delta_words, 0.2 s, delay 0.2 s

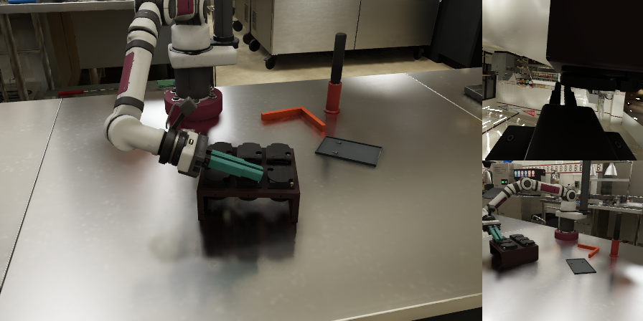R 29 423 675, 95 32 -3, 3 0 100, 6. Camera 531, 0 51 86, 100 -1 0

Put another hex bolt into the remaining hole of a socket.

R down 2 open 15
